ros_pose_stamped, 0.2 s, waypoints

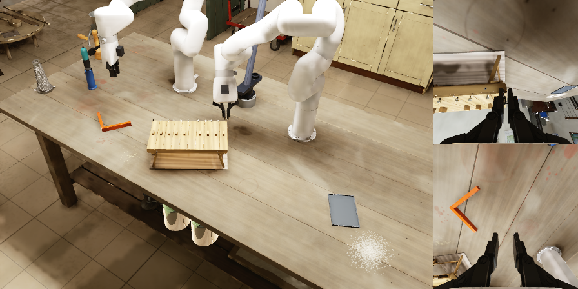R 371 -480 200, 0 0 -100, -92 -39 0, 24. L 290 74 141, 41 35 -84, -56 83 7, 6. Camera 1419 793 1126, -63 -42 -65, -56 83 0
right_pose: {position: {x: 0.3706, y: -0.4800, z: 0.2000}, orientation: {x: -0.835, y: 0.551, z: 0.000, w: 0.001}}
right_gripper: {position: 0.0244}
left_pose: {position: {x: 0.2904, y: 0.0740, z: 0.1408}, orientation: {x: -0.270, y: 0.921, z: 0.112, w: 0.256}}
left_gripper: {position: 0.0058}

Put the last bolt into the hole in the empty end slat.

right_pose: {position: {x: 0.3706, y: -0.4799, z: 0.2000}, orientation: {x: -0.835, y: 0.551, z: 0.000, w: 0.001}}
left_pose: {position: {x: 0.2907, y: 0.0736, z: 0.1388}, orientation: {x: -0.263, y: 0.922, z: 0.136, w: 0.248}}
left_gripper: {position: 0.0000}
